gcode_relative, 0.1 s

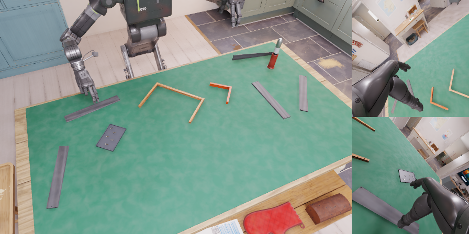R 410 -457 880, 10 -6 -99, 98 19 9, 96, tips 15 -12 123, 24 105 124, 6 106 125, -10 40 66, -21 39 60. L 572 195 1251, 0 0 -100, -100 0 0, 96, tips 15 12 123, 23 -106 124, 6 -106 125, -10 -40 66, -21 -39 60. Base. Camera 1455 -438 1826, -59 26 -76, 40 92 1

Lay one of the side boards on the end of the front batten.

T1 G91 G1 X-3.6 Y0.1 Z-1.4 A1.2 B0.8 C-0.5 S96.0
